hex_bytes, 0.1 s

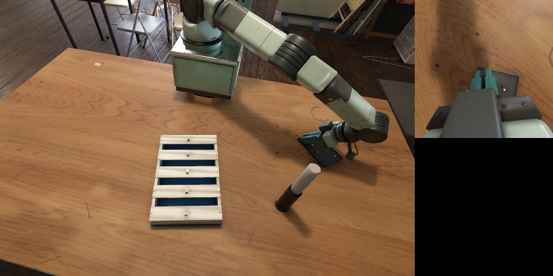R 412 630 500, -46 79 41, 67 0 74, 11. Camera 651, 3 79 62, 100 -4 0

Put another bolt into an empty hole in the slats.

8018017F7800800800FFD
